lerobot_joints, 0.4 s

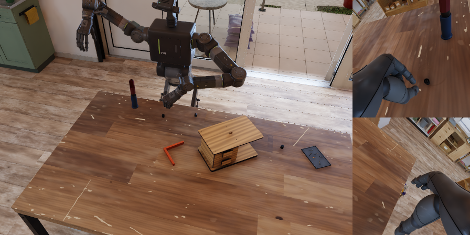R joints 16 118 21 106 113 -78 25, 367 -388 1246, 0 0 -100, 100 0 0, 96, tips 15 -12 123, 21 106 124, 4 106 125, -13 107 122, -28 104 102. L joints 68 51 -81 121 75 -51 16, 362 70 874, -19 -12 -98, -55 83 1, 0, tips 15 -37 124, 16 -56 124, 7 -44 68, -10 -41 61, -21 -40 55. Torso joints 280. Base. Camera 1674 485 2065, -70 -20 -69, -26 97 -1
{"right_j1.pos": 15.6, "right_j2.pos": 117.5, "right_j3.pos": 21.3, "right_j4.pos": 106.3, "right_j5.pos": 112.8, "right_j6.pos": -78.1, "right_j7.pos": 24.9, "right_grip.pos": 100, "right_thumb_x.pos": 14.9, "right_thumb_y.pos": -12.0, "right_thumb_z.pos": 123.1, "right_index_x.pos": 21.1, "right_index_y.pos": 105.7, "right_index_z.pos": 124.2, "right_middle_x.pos": 3.9, "right_middle_y.pos": 106.2, "right_middle_z.pos": 125.3, "right_ring_x.pos": -12.6, "right_ring_y.pos": 106.7, "right_ring_z.pos": 121.6, "right_little_x.pos": -28.2, "right_little_y.pos": 104.4, "right_little_z.pos": 102.2, "left_j1.pos": 68.4, "left_j2.pos": 51.0, "left_j3.pos": -80.6, "left_j4.pos": 121.4, "left_j5.pos": 74.9, "left_j6.pos": -50.9, "left_j7.pos": 16.1, "left_grip.pos": 0, "left_thumb_x.pos": 15.4, "left_thumb_y.pos": -36.8, "left_thumb_z.pos": 123.7, "left_index_x.pos": 16.5, "left_index_y.pos": -55.7, "left_index_z.pos": 124.4, "left_middle_x.pos": 6.6, "left_middle_y.pos": -44.1, "left_middle_z.pos": 68.4, "left_ring_x.pos": -9.7, "left_ring_y.pos": -41.2, "left_ring_z.pos": 60.9, "left_little_x.pos": -21.5, "left_little_y.pos": -40.3, "left_little_z.pos": 55.2, "t1.pos": 280.1, "forward.pos": 0.0, "left.pos": 0.0, "turn_left.pos": 0.0}

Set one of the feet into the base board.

{"right_j1.pos": 15.6, "right_j2.pos": 117.5, "right_j3.pos": 21.3, "right_j4.pos": 106.3, "right_j5.pos": 112.8, "right_j6.pos": -78.1, "right_j7.pos": 24.8, "right_grip.pos": 100, "right_thumb_x.pos": 14.9, "right_thumb_y.pos": -11.9, "right_thumb_z.pos": 123.1, "right_index_x.pos": 21.1, "right_index_y.pos": 105.6, "right_index_z.pos": 124.2, "right_middle_x.pos": 3.9, "right_middle_y.pos": 106.2, "right_middle_z.pos": 125.3, "right_ring_x.pos": -12.6, "right_ring_y.pos": 106.7, "right_ring_z.pos": 121.6, "right_little_x.pos": -28.2, "right_little_y.pos": 104.3, "right_little_z.pos": 102.2, "left_j1.pos": 63.0, "left_j2.pos": 47.8, "left_j3.pos": -77.7, "left_j4.pos": 100.9, "left_j5.pos": 103.1, "left_j6.pos": -51.0, "left_j7.pos": -11.5, "left_grip.pos": 16, "left_thumb_x.pos": 15.4, "left_thumb_y.pos": -25.5, "left_thumb_z.pos": 124.5, "left_index_x.pos": 15.6, "left_index_y.pos": -67.8, "left_index_z.pos": 125.3, "left_middle_x.pos": 6.6, "left_middle_y.pos": -44.4, "left_middle_z.pos": 72.0, "left_ring_x.pos": -9.7, "left_ring_y.pos": -39.7, "left_ring_z.pos": 65.5, "left_little_x.pos": -21.5, "left_little_y.pos": -39.7, "left_little_z.pos": 59.0, "t1.pos": 280.1, "forward.pos": -0.1, "left.pos": 0.0, "turn_left.pos": 0.0}
